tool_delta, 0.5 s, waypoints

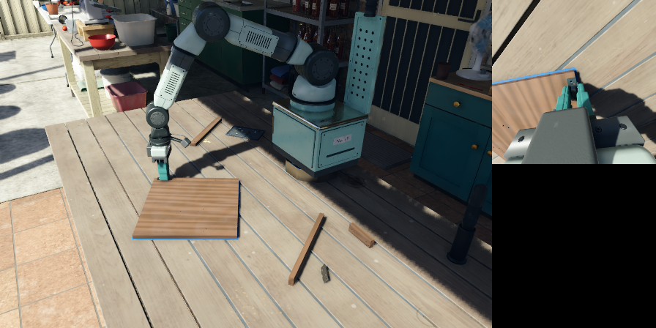R -278 701 1156, 0 100 0, 0 0 100, 16. Camera 729, 0 49 87, 100 0 0

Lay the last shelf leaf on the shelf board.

R472476458500500500542
